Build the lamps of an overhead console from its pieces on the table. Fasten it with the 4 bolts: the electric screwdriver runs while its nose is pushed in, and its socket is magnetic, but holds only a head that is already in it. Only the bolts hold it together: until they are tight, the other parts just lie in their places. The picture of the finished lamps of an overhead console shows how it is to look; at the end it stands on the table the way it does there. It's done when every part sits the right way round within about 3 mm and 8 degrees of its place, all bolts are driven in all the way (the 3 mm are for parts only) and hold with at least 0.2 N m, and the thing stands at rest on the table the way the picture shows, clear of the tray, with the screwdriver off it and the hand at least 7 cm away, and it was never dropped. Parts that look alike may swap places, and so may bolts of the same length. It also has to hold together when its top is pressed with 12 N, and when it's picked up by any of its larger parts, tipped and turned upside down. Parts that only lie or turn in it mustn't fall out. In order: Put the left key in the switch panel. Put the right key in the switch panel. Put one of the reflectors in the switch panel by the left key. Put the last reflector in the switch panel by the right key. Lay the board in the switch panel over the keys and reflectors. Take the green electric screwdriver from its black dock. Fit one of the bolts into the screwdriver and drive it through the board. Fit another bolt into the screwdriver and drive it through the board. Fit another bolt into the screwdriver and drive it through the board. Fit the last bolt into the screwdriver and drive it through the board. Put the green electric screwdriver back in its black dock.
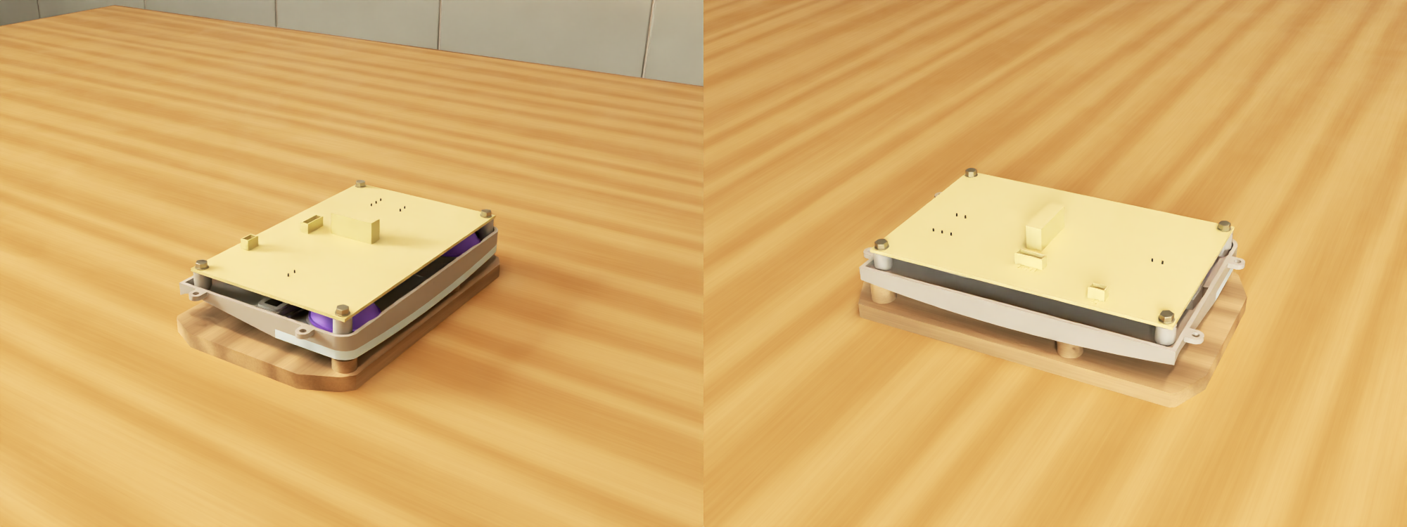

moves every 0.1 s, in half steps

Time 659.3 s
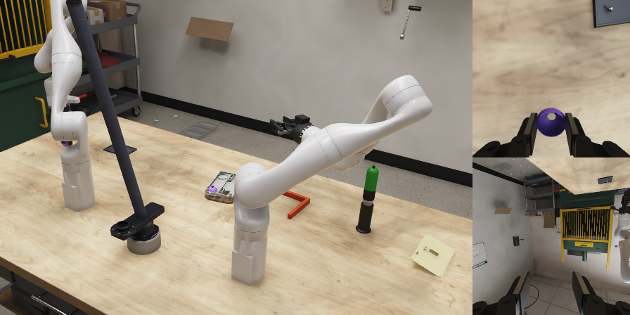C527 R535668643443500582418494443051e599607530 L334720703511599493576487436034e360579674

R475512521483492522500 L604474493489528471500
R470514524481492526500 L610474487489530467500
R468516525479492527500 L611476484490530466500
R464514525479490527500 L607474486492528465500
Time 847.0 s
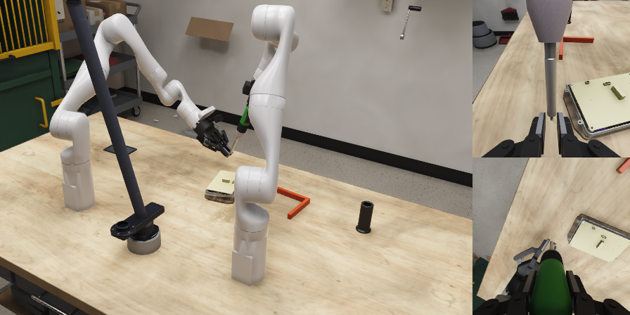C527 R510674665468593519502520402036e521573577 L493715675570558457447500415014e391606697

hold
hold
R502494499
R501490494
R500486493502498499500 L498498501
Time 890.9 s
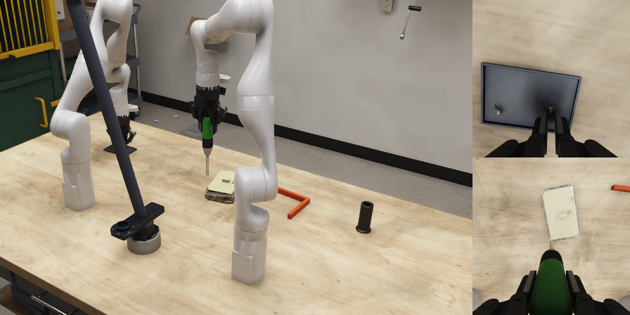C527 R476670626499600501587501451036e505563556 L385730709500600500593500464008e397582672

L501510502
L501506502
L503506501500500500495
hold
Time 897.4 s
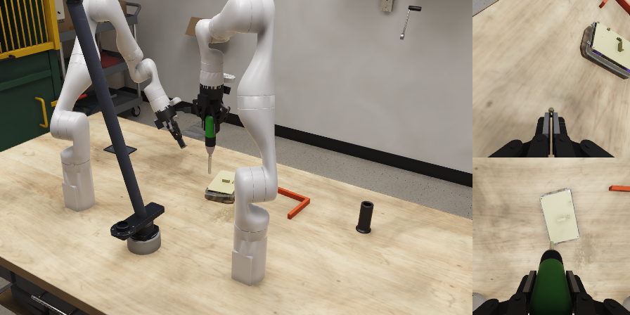C527 R480670629497600503583504445036e506563556 L451715690549581469495467406002e384584679

R550484549505534516500 L587482473510534463500
R566480563507542519500 L587484476511532462500
R579480573507546522500 L588484478511532462500
R586478576503550524500 L587486473512530464500e497546544
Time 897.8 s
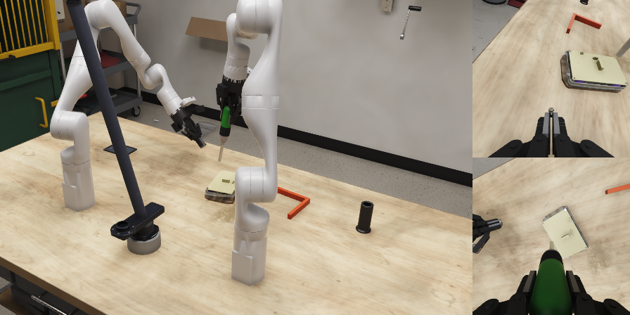C527 R492666641486599509564516425036e511564558 L468711685560571462467479408002e382591687

R581480572502550525500 L581490475514524465500
R569486568503546524500 L574498472511520469500
R559494562502540522500 L566508477508516476500
R543504553500532519500 L555516479505510482500
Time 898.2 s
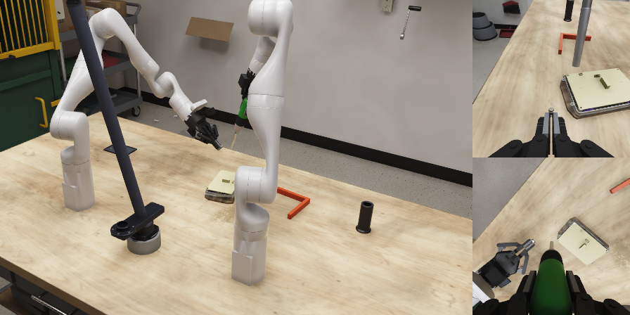C527 R509664657472594518528526407036e518567566 L485711679568560457449497414002e383601696

R524512542500524514500 L545520478504506488500
R509520530501514509500 L533520484e519526514
R502522518499506503500 L523518488
R498518508 L514512491
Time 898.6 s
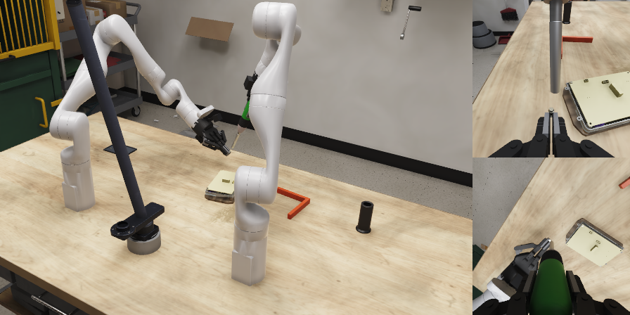C527 R511668663468593520518526405036e521571573 L492715675569558457447500415002e387608699

R493508504 L507506496
R496504500501500502500 L503502498
R497500499
hold
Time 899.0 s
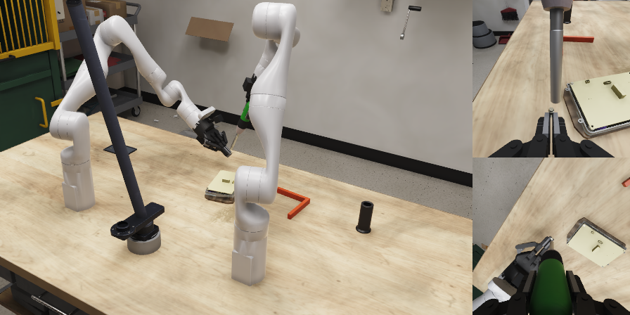C527 R510670663468593520517527405036e521571573 L493715675570557457447500415002e388609700

hold
hold
L500500500
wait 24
R501500502
R501502502
R504506502
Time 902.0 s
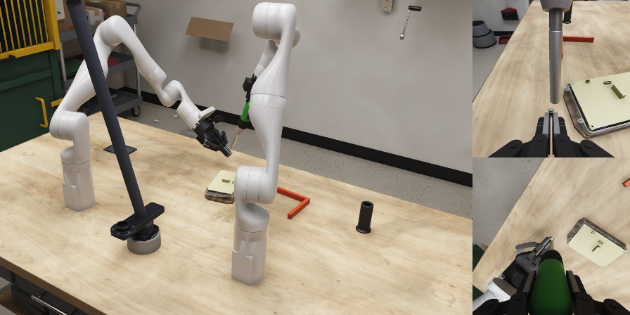C527 R510670663468593520518527405036e521571574 L493715675570558457447500415002e388609700

R505512504
R505514504
R502514503 L500498500
R499508503
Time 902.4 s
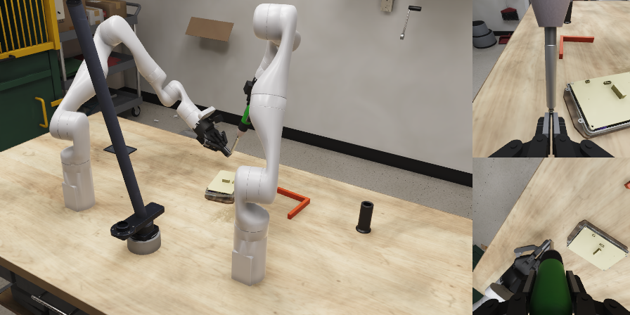C527 R511673664468593520517527405036e522572575 L493715675570558457447500415002e388609700

R498508501
R498504501 L500500500
hold
R498502501503490498500
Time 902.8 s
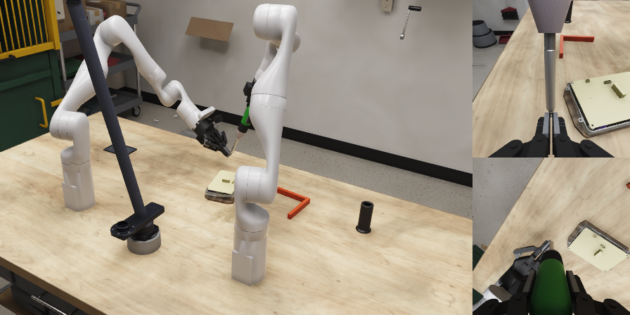C527 R511674664468592520517527405036e522572576 L493715675569558457447500415002e388609700

R497502499508476495500
R498502501512468492500
R500502500512464492500
R498502501512464492500
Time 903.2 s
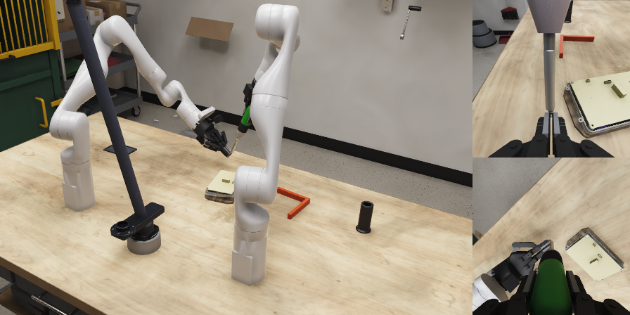C527 R511674665468593520539532414036e523572575 L493716675569558457447500415002e388609700

R497502502513466494500
R496500500513466494500
R496500498513464494500
R498500497515464493500
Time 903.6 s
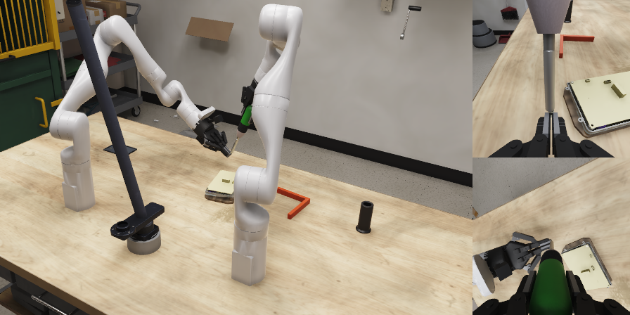C527 R510674665468592521562537431036e526572575 L493716675569558457447500415002e388608700

R501502497513464494500
R502502499512464492500
R503504501512464492500
R501502502512466492500
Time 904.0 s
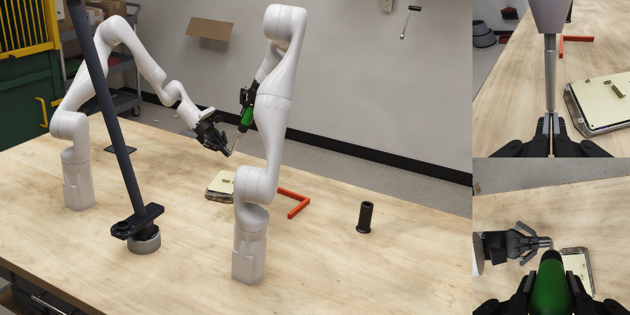C527 R511674664467592521580539454036e528572574 L493715675569558457447500415002e388608700

R501502502512466492500
R498502501512464492500
R497500502512464492500
R497500499513466494500
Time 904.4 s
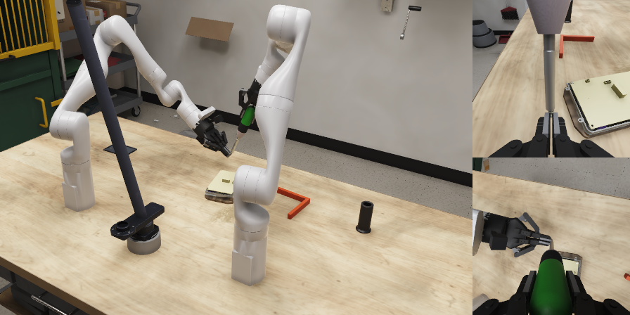C527 R511674665467592520591536481036e531573574 L493716675569558457447500415002e388608700

R499500498513466494500
R497502499513464494500
R497502499512464492500
R499502498513464494500
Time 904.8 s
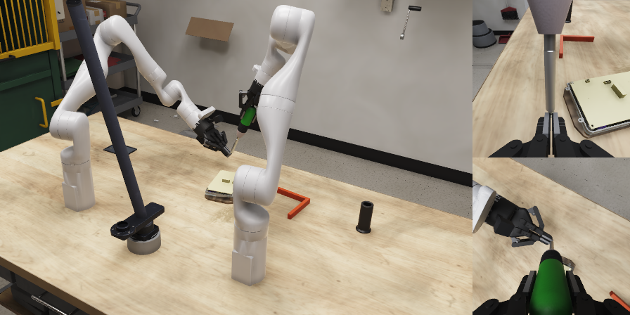C527 R510674664467592521594532509036e533573574 L493715675569558457447500415002e388608699

R500502500513464494500
hold
R497502502498500501500
R497504502
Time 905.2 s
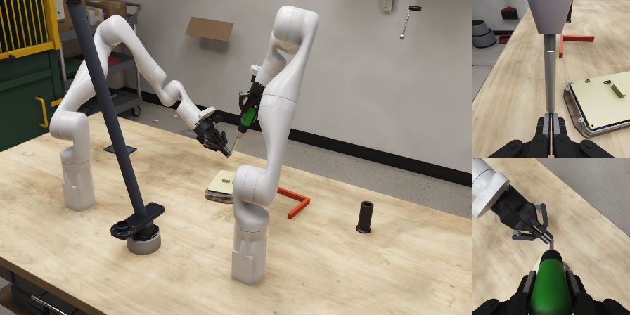C527 R511674664466592521593528525036e535574574 L493715675569558457447500415002e388608699

R497504499502496499500
R499502498502500499500
R502502499495514503500
R501502502
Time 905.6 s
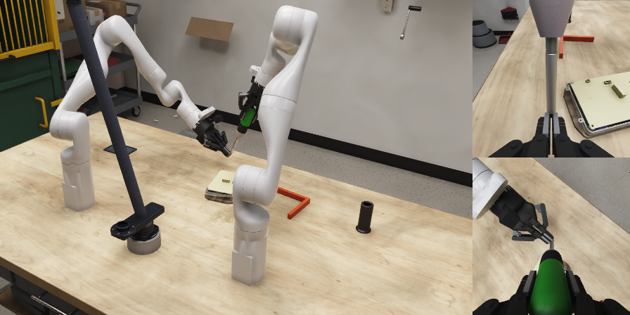C527 R510675664466592521593530521036e535574574 L493715675569558457447500415002e388608700

R499502503500500500500
R497500502502494496500
hold
hold
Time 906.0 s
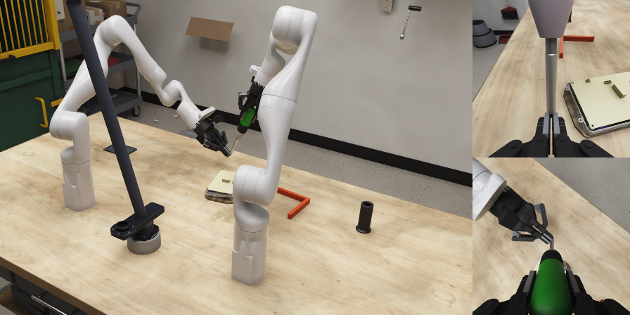C527 R510675665467592521593529522036e534574574 L493715675569558457447500415002e388608700

hold
R501502502
hold
hold
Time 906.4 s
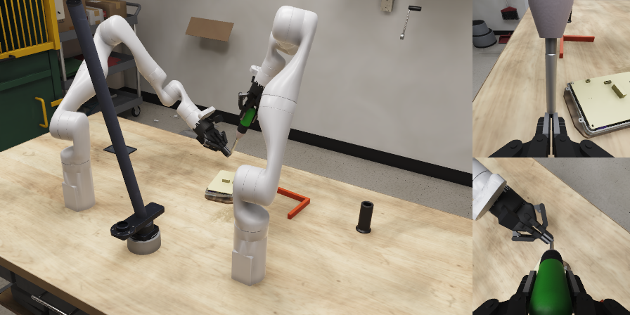C527 R510675665466592521593529522036e535574574 L493715675569558457447500415002e388608700

hold
R500500500500500500500
hold
hold
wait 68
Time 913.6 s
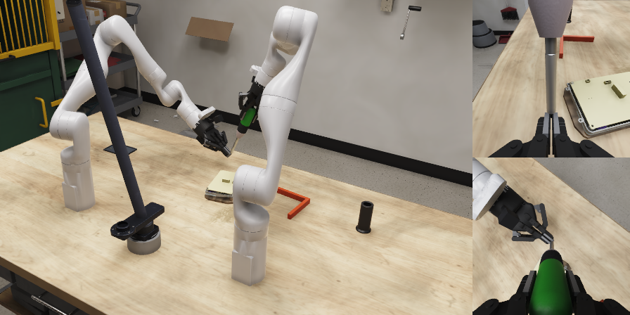C527 R510675665466592520593529522036e535574574 L493715675569558457447500415002e388608700

L500500500499500498508
hold
hold
hold
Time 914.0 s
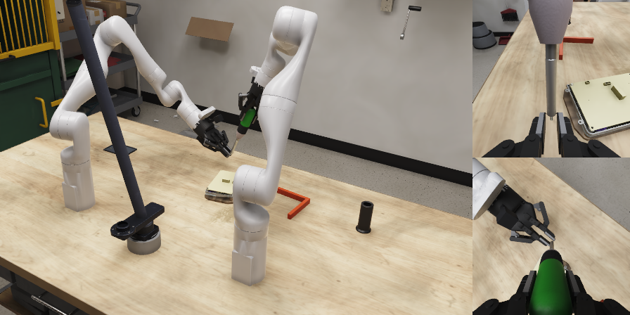C527 R510675664466592520593529522036e535574574 L493715675570557457447500415014e388609700

hold
L498502501
hold
hold
R502492499
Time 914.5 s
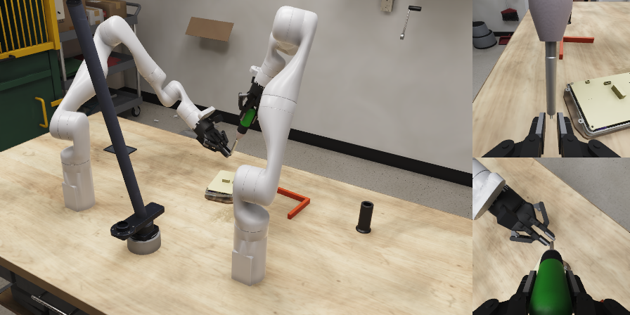C527 R510675665466592520593529522036e534574574 L493715675570557457447500415014e388609700

R503486498500502500500 L498500501
R503482498500504500500 L495496503
R501482494497508499500 L489494505
R496484493492512498500 L481490507499498503500
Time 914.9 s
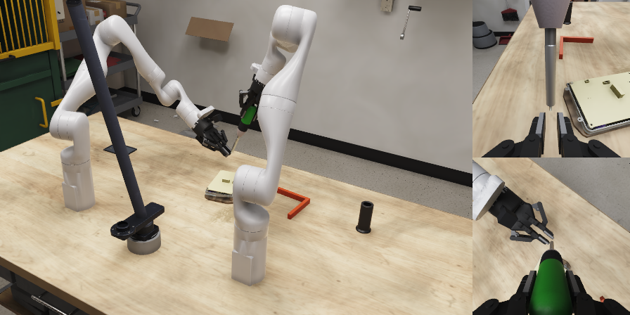C527 R511672664467592520594529518036e533573573 L492715676570557457447500415014e387608700

R488486496491516496500 L471486507494494506500
R481492496488520496500 L462484503486488509500
R475496497487524494500 L448490497480480513500
R475498497487528494500 L441494490474474519500
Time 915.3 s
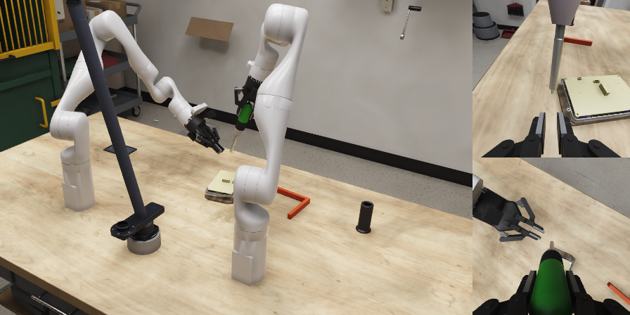C527 R507671663473595516596527502036e528572574 L483712676570558458456489411014e381603697

R472498497489528493500 L438498485469468522500
R475498497489528493500 L444502479465464523500
R470498498489528493500 L457504477465464523500
R473502496487530491500 L474502474467466523500
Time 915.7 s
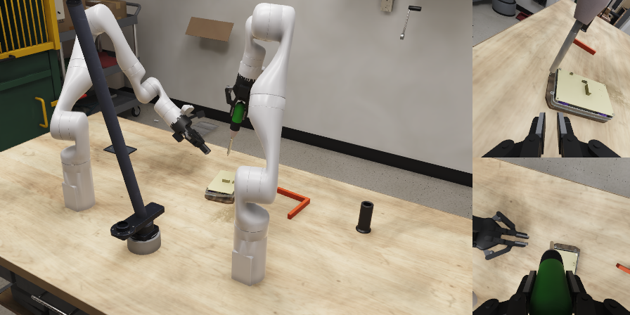C527 R501671662481597512595521478036e520572576 L472712672571559461483461410014e375597693

R472502497487530491500 L486500471468468520500
R472500497490530492500 L498500471471470518500e514482484
R472500497492528491500 L504502473473470517500
R472502494492528491500 L507504474473472517500
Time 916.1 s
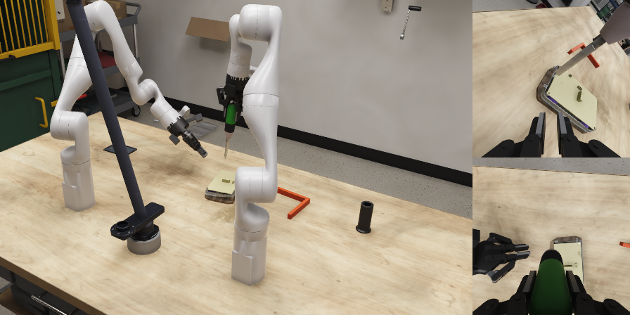C527 R496671661488599508590514458036e512573579 L470712667571561464508443418014e377594690

R473502496492528491500 L507504474473472517500
R476506496492528491500 L509502473472470515500
R476510496493524493500 L510502470472470515500
R481514496496518493500 L510500470472470515500
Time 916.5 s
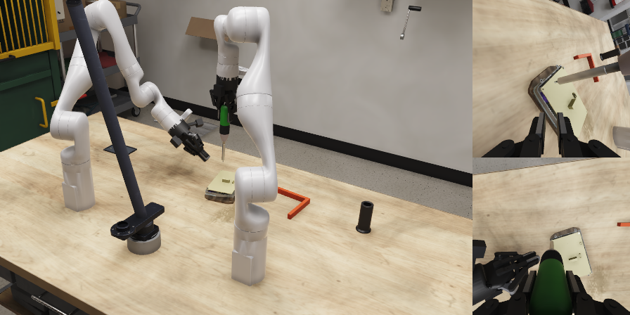C527 R489673660497600503578504438036e504575582 L472713660571563467535428440014e380593689

R489516498498512494500 L508498471474470514500
R494518499498508497500 L507500470474470514500
R498516501 L508500471474470514500
R497512499 L509502473474470514500
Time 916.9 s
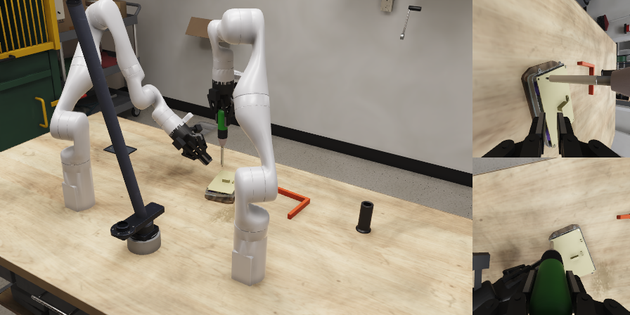C527 R488677660500600501574501433036e502577584 L474713654571564470555423466014e383592687

R497506499500500500500 L509504473473470513500
R498502501 L509504473473470513500
L507504474473470513500
L509502473473468513500
